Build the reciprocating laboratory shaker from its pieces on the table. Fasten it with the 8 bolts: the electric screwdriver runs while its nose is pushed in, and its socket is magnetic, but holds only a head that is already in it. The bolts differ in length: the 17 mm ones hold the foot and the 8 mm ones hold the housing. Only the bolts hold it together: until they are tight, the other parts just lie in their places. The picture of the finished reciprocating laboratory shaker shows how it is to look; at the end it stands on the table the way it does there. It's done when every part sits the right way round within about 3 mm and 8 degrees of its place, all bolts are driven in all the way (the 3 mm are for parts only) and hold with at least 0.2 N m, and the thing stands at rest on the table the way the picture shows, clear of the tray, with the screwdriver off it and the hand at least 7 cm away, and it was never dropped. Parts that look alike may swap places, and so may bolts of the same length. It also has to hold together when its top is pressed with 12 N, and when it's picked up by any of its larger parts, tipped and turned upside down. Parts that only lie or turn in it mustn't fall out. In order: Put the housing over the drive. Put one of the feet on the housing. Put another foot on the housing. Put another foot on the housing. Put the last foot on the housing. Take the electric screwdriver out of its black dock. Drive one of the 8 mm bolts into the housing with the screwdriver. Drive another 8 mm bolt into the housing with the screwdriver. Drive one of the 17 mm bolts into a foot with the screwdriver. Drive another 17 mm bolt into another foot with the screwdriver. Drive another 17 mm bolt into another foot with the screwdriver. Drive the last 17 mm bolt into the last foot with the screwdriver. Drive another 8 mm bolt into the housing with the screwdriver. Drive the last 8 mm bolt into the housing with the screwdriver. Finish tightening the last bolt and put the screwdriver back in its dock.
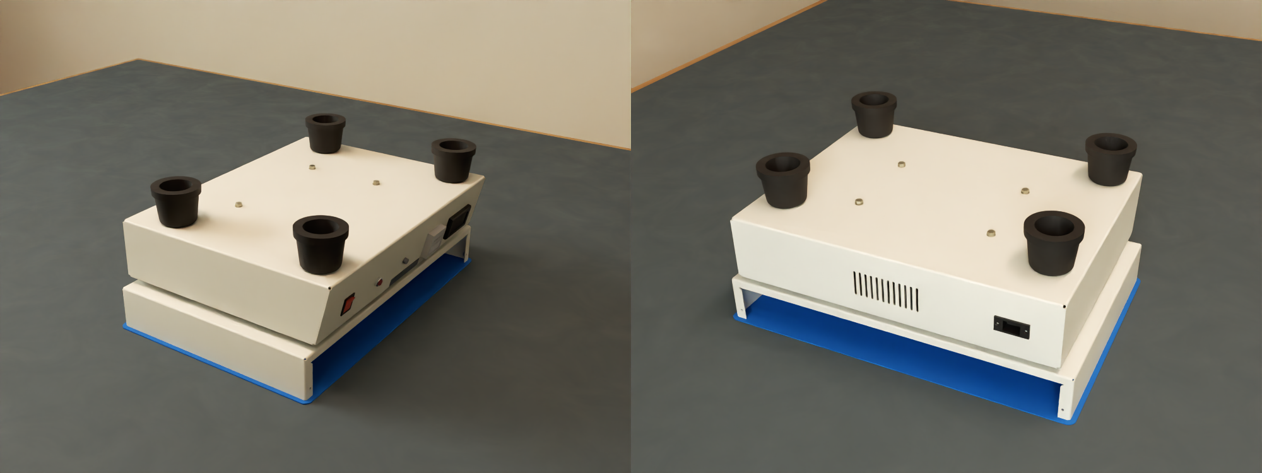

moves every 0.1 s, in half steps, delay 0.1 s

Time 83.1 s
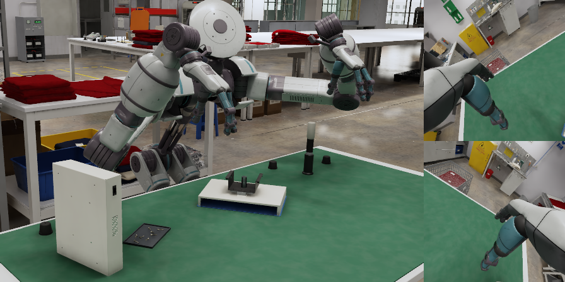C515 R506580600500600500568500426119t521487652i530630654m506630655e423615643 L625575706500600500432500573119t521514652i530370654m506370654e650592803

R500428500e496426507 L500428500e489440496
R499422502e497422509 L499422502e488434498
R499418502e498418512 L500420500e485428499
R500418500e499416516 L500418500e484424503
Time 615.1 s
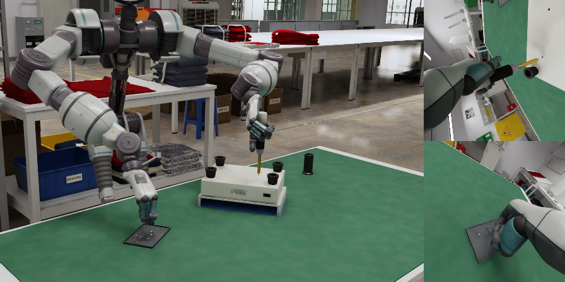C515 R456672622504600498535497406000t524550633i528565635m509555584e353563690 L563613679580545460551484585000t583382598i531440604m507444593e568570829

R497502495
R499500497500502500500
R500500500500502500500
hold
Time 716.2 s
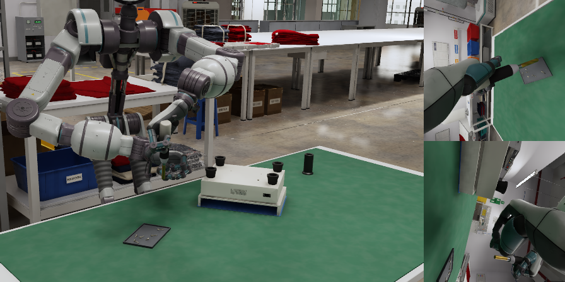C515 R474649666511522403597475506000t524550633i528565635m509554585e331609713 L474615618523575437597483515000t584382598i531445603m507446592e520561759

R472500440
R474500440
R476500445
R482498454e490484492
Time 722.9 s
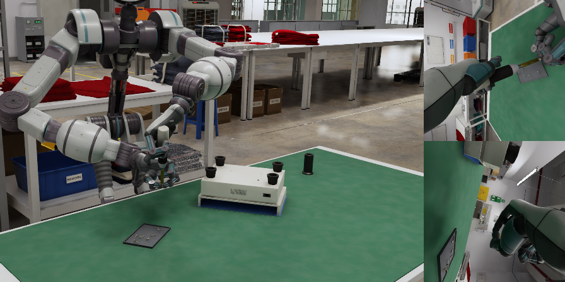C515 R466649647511522403597475506000t524550633i528565635m509554585e326604710 L473619619527575439596480518000t584382598i531445603m507446592e519561759

R499498502 L499502504500500500500
L497496508498500499500
L502492513495494496500
L504492518493488496500
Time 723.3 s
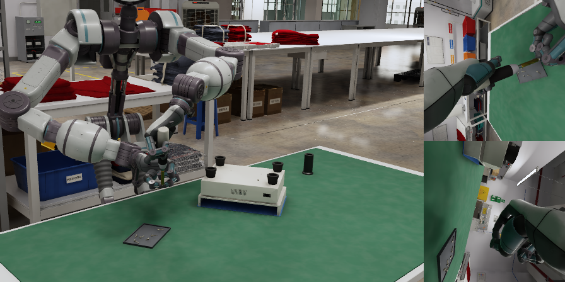C515 R466649647511522403597475506000t524550633i528565635m509554585e326604710 L473619620529573438596479520000t584382598i531445603m507446592e521560760

L498490518489498501500
L490490518486516504500
L487490519483526507500
L487486519481526506500e533530534
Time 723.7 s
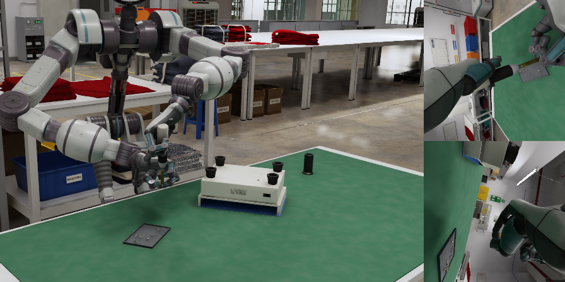C515 R466649647511522403597475506000t524550633i528565635m509554585e326604710 L471617623524567430597482516000t584382598i531445603m507446592e528563765

L496486524482510502500
R500500500 L501484523484492497500
L502492520489488496500
R500500500 L499494510
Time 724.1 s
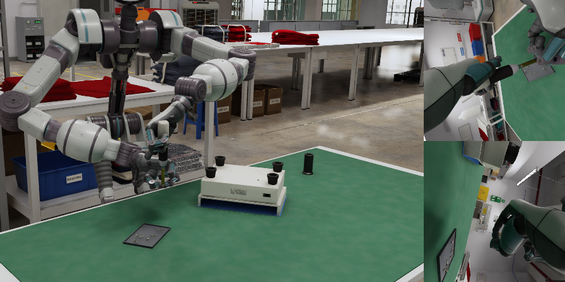C515 R466649647511522403597475506000t524550633i528565635m509554585e326604711 L471614627524557422597483517000t584382598i531445603m507446592e534562771

L501496503
L500496500501500503500
L499492502499500502500
L498490506
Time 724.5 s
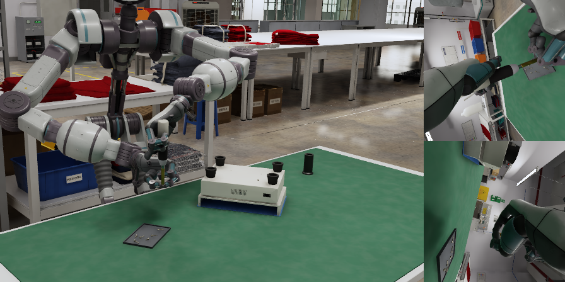C515 R466649647511522403597475506000t524550633i528565635m509554585e327604710 L471614628524556421597483518000t584382598i531445603m507446592e535562772

L498484506498500499500
L498484506
L499478502499500502500
L502472501e504482501
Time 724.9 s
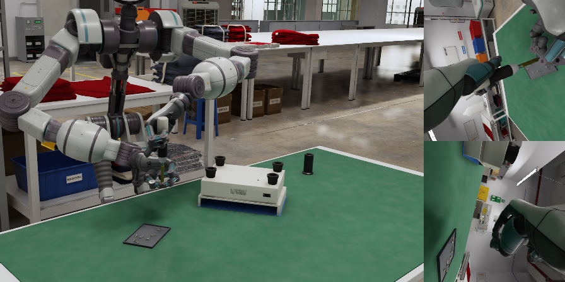C515 R466649647511522403597475506000t524551633i528565635m509554585e327604711 L471610628524555420597484518000t584382598i531445603m507446592e536561772

L503472499500500500500
L500478500
L498488499
hold
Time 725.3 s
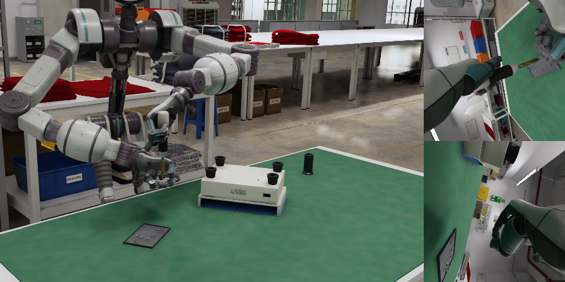C515 R466649647511522403597475506000t524551633i528565635m509554585e327604711 L471606628525554420597483518000t584382598i531445603m507446592e536558772

L500496500
hold
hold
hold
hold
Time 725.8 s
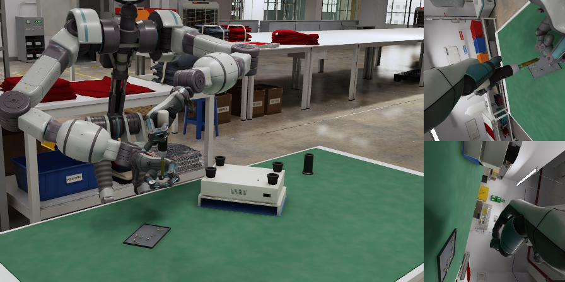C515 R466649647511522403597475506000t524551633i528565635m509554585e327604711 L471606628525554420597483518000t584382598i531445603m507446592e536558772

hold
hold
hold
hold
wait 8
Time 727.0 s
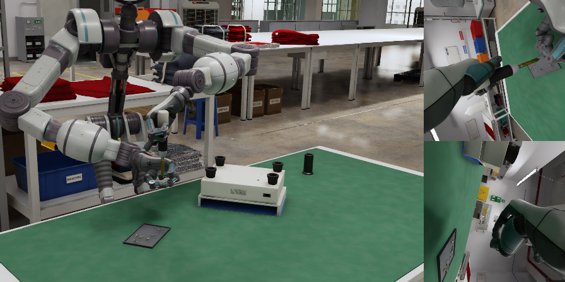C515 R466649647511522403597475506000t524551633i528565635m509554585e327604711 L471606628525554420597483518000t584382598i531445603m507446592e536558772

hold
hold
hold
hold
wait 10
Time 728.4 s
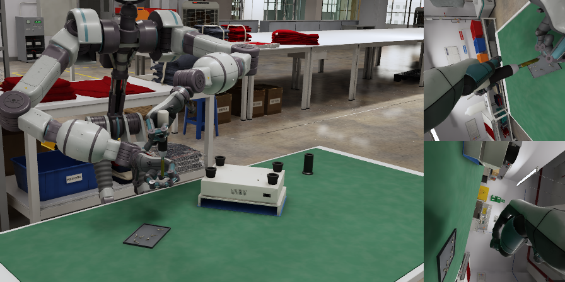C515 R466649647511522403597475506000t524551633i528565635m509554585e327604711 L471606628525554420597483518000t584382598i531445603m507446592e536558772

hold
hold
hold
hold
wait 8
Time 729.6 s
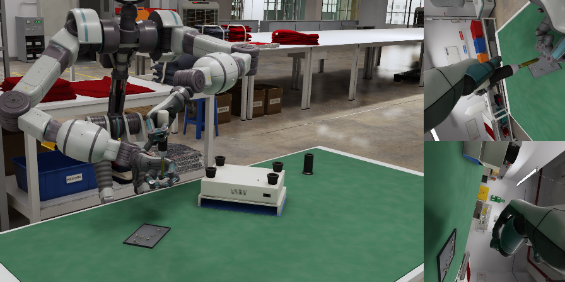C515 R466649647511522403597475506000t524551633i528565635m509554585e327604711 L471606628525554420597483518000t584382598i531445603m507446592e536558772

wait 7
R499502504 L499490502
R497502509501502498500 L499480502
R497504514505504497500 L503464505
R497506516508506494500 L507454511
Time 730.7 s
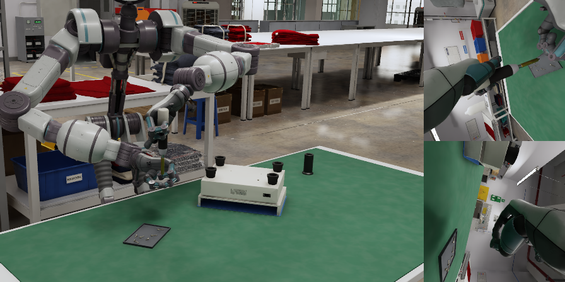C515 R466650649510524403596474503000t524551633i528565635m509554585e326604711 L472602628525554420597483518000t584382598i531445603m507446592e537557773

R497508509515512492500 L519454523500500500500e526474522
R497512501521516488500 L535466541
R501512492526520486500 L552488560500502500500
R501514485529522484500e523510499 L564506572497502501500e565504575
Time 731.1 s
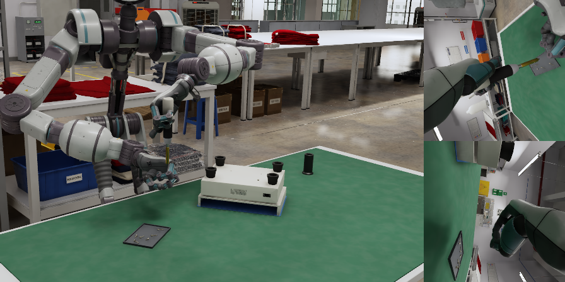C515 R465652649503536407594467490000t524551633i528565635m509554585e328607712 L477596636525554419597483518000t584382598i531445603m507446592e544554780

R502512482529524482500 L570520581497502501500
R499510478529524484500 L570524585497502501500
R498512480529522484500 L569524584498502499500e559510594
R497512478529522482500 L569522584498502499500
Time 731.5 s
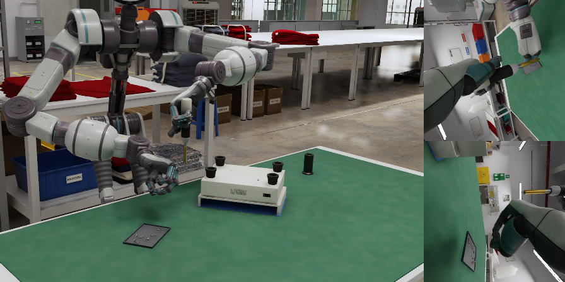C515 R465656645494555417586461468000t524551633i528565635m509554585e333609712 L492601652523551417597484518000t584382598i531445603m507446592e557556798

R494514479529524482500 L570522587498502499500
R494514479529524482500 L573526590497502501500e548506603
R496514480529522484500 L575526589497502501500
R497514478529522484500e521500494 L575526584498504499500
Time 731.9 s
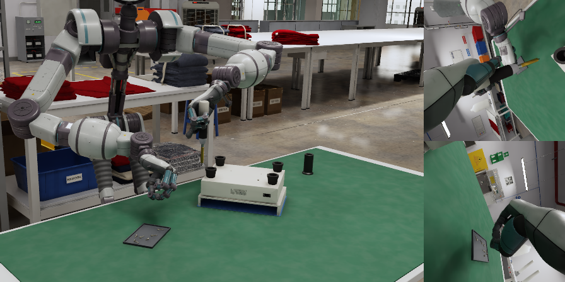C515 R463660641489574433573461444000t524551633i528565635m509554585e337611712 L508606672522548415597484517000t584382598i531445602m507446592e567558819

R497514478529522484500 L573526584498504499500
R496514475529524482500 L574524582498502499500
R495516477531522483500 L567524576e519508593
R493514477531522483500 L560520565498502499500
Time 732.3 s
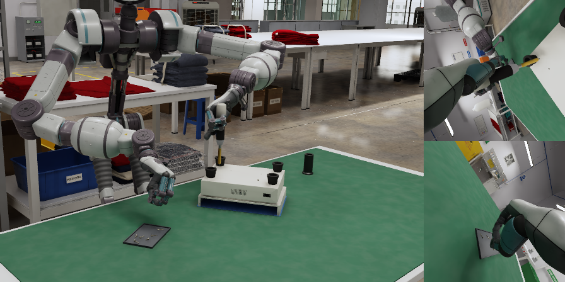C515 R463664637489588453558467426000t524551633i528565635m509554585e341612712 L522611689522546414597484516000t584382598i531445602m507446592e572559840

R493514477529522484500 L545514547
R495514477529524484500 L531510532e503504541
R495516477529524482500 L516506516
R492514474529522482500 L506502506
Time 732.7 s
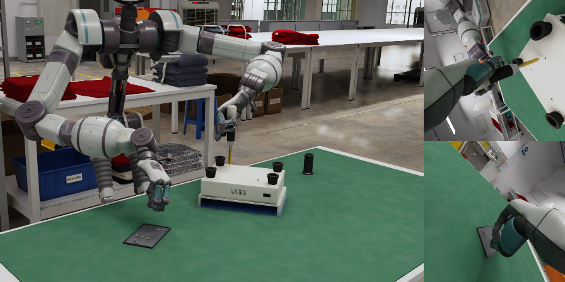C515 R462667633494596474541478412000t524551633i528565635m509554585e345612712 L528613694521545413597484515000t584382598i531445602m507446592e573561849

R491520478529522482500 L499502502502500501500
R493516477529522484500e519498494
R494514479526520486500
R496512480523518487500
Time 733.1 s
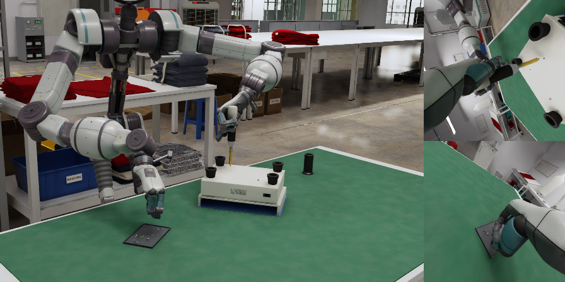C515 R461671629502600494526493404000t524551633i528565635m509554585e348613711 L528613694521545413597484515000t584382598i531445602m507446592e573561849

R496510486518514489500
R497508490513510494500
R496504494506506496500
hold
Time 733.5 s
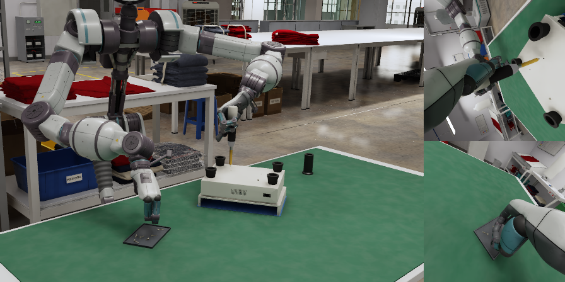C515 R461673628507600502520500402000t524551633i528565635m509554585e351613711 L528613694521545413597484515000t584382598i531445602m507446592e573561850

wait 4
R500500500
hold
hold
hold
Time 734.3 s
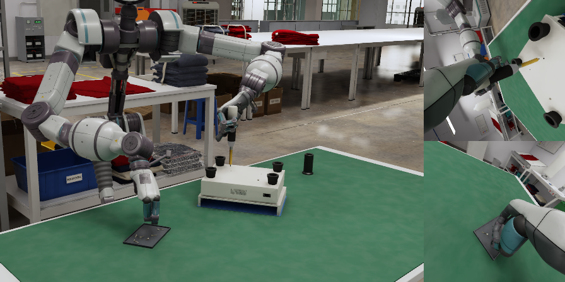C515 R460673628507600501520500402000t524551633i528565635m509554585e351613711 L528613694521545413597484515000t584382598i531445602m507446592e573561849

hold
hold
hold
hold
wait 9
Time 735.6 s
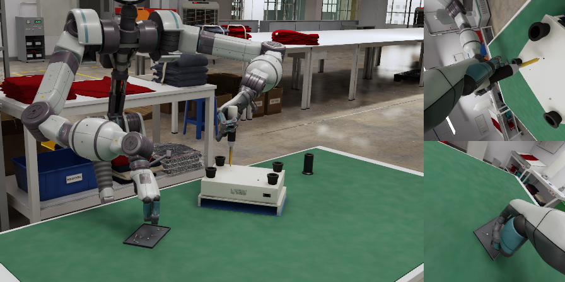C515 R460673628507600501520500402000t524551633i528565635m509554585e351613711 L528613694521545413597484515000t584382598i531445602m507446592e573561849

hold
hold
hold
hold
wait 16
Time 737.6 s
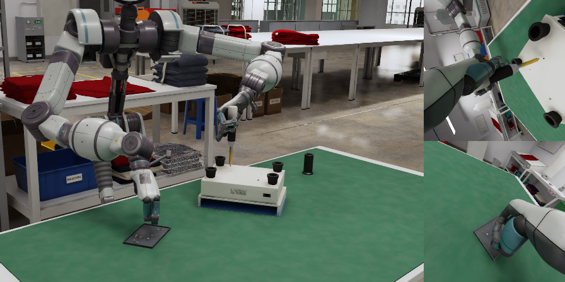C515 R460673628507600501520500402000t524551633i528565635m509554585e351613711 L528613694521545413597484515000t584382598i531445602m507446592e573561849

hold
hold
hold
hold
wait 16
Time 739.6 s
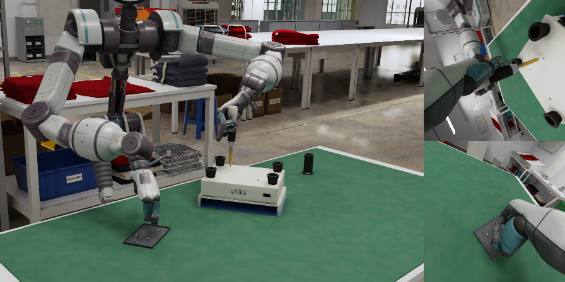C515 R460673628507600501520500402000t524551633i528565635m509554585e351613711 L528613694521545413597484515000t584382598i531445602m507446592e573561849

hold
hold
hold
hold
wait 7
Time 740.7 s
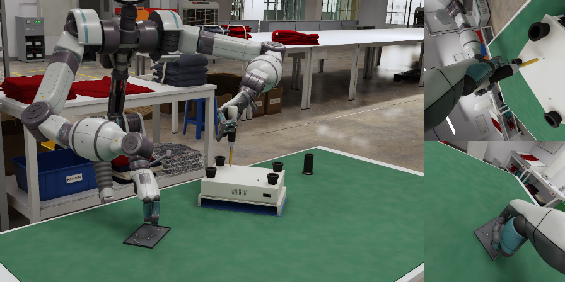C515 R460673628507600501520500402000t524551633i528565635m509554585e351613711 L528613694521545413597484515000t584382598i531445602m507446592e573561849

hold
hold
hold
hold
hold
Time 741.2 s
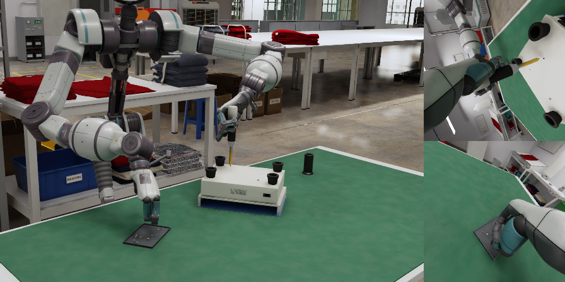C515 R460673628507600501520500402000t524551633i528565635m509554585e351613711 L528613694521545413597484515000t584382598i531445602m507446592e573561849

hold
hold
hold
hold
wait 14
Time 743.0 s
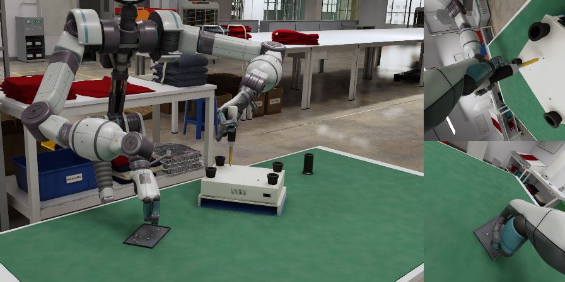C515 R460673628507600501520500402000t524551633i528565635m509554585e351613711 L528613694521545413597484515000t584382598i531445602m507446592e573561849

hold
hold
hold
hold
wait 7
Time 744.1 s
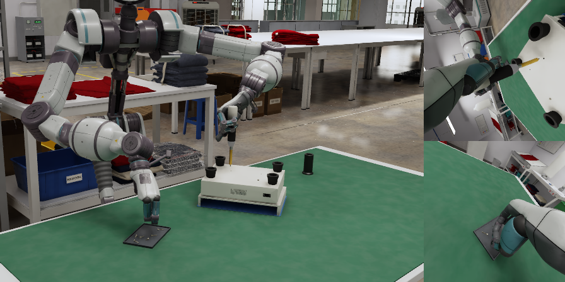C515 R460673628507600501520500402000t524551633i528565635m509554585e351613711 L528613694521545413597484515000t584382598i531445602m507446592e573561849

hold
hold
hold
hold
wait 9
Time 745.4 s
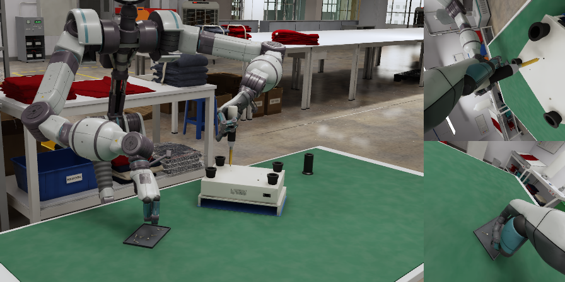C515 R460673628507600501520500402000t524551633i528565635m509554585e351613711 L528613694521545413597484515000t584382598i531445602m507446592e573561849

hold
hold
hold
hold
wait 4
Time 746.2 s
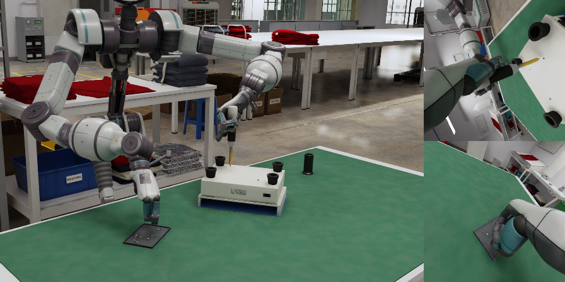C515 R460673628507600501520500402000t524551633i528565635m509554585e351613711 L528613694521545413597484515000t584382598i531445602m507446592e573561849

hold
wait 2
R502502501t500501499i499500500 L500500500
R508506501t500498500i499503501m500500504 L502502501
R514510503t500495500i499506501m500500506 L503508499
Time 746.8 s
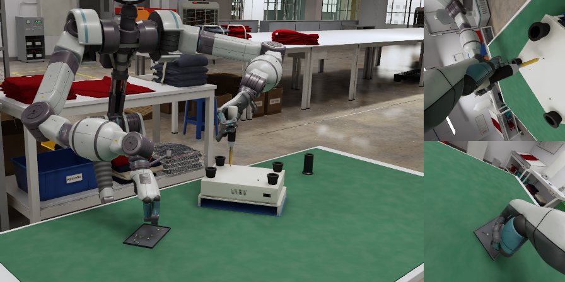C515 R461674628507600501520500402000t524550633i528567635m509554587e351613711 L528614694521545413597484515000t584382598i531445602m507446592e573561849

R522514503500498500500t500494501i499507501m500500506 L503514499
R522518503t500495500m500500503 L501516498
R520516505m500500502 L500512500
R509514503t500499500 L500506500
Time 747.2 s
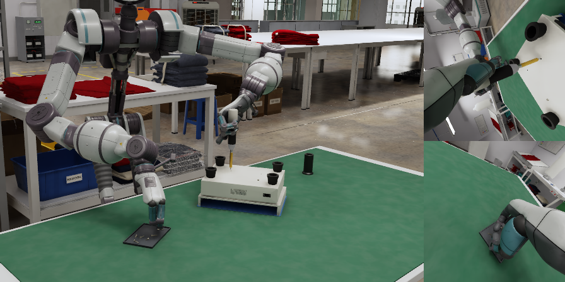C515 R466677628507600502521500402000t524544633i527573636m509554592e355614712 L528617694521545413597484515000t584382598i531445602m507446592e572563849

R504516501 L500504500
R500516500 L500504500
R500512500 L499504502
R500508500 L499504502
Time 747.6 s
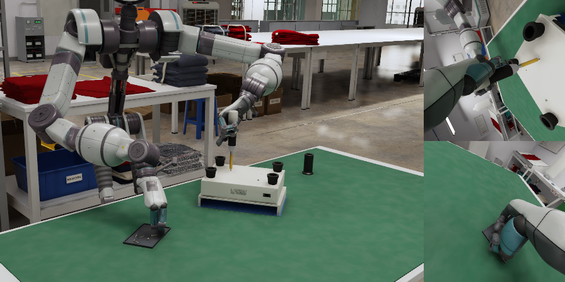C515 R466679628507600502521500402000t524544633i527573636m509554592e356615712 L528618694521545413597484515000t584382598i531445602m507446592e572564849

R500506500
R500504500
hold
L500500500
hold
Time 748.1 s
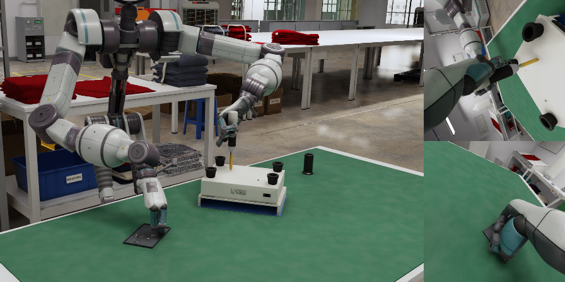C515 R466680628507600501521500402000t524544633i527572635m509554592e357616713 L528618694521545413597484515000t584382598i531445602m507446592e572564849

hold
hold
hold
hold
hold
hold
Rt501500500
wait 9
Rt500500501
hold
hold
hold
hold
hold
hold
Rt500499500
hold
hold
Rt500501500i500498500
Rt500505500i501495500
hold
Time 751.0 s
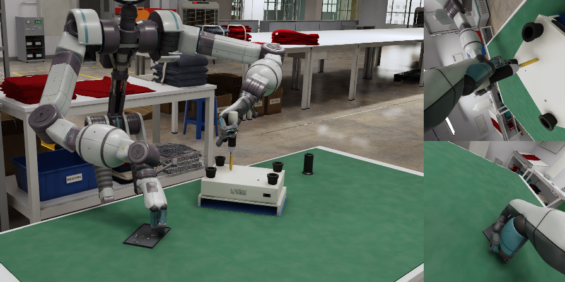C515 R466680628507600501521500402000t524547633i527569635m509554592e357616713 L528618694521545413597484515000t584382598i531445602m507446592e572564849

Rt500504500i501495500 L501500498
Rt500504500 L503502499500500500500e501496498
Rt500501499i500499499m500500499 L503506499
Rt500501499i500498499m500500497 L503510499498500499500
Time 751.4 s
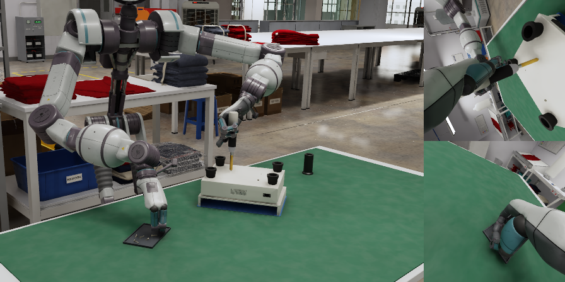C515 R466680628507600501521500402000t524550633i528566635m509554592e357616713 L529618694521545413597484515000t584382598i531445602m507446592e572563849

Rt500501499m500499496 L503512499
Rm500500496 L502510501
Rm500500496
hold
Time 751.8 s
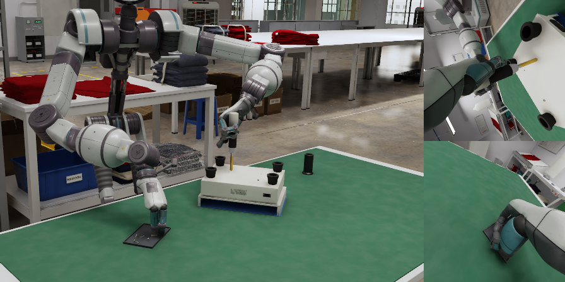C515 R466680629507600501521500402000t524550633i528566635m509554587e357616713 L529619694521545413597484515000t583382598i531445602m507446592e572564849

Rm500501498 L499508497
hold
L499508497
Rm500500499 L499506497
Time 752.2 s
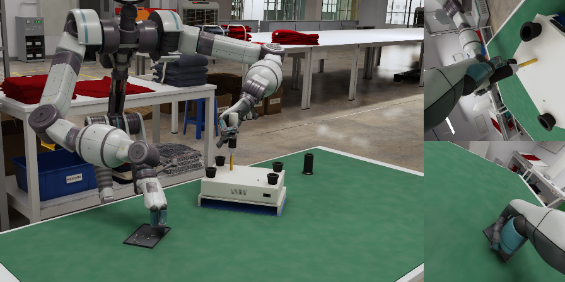C515 R466680629507600501521500402000t524550633i528566635m509555585e357616713 L529619694521545413597484515000t583382598i531445602m507446592e572564849

hold
L501506498
L503506499
hold
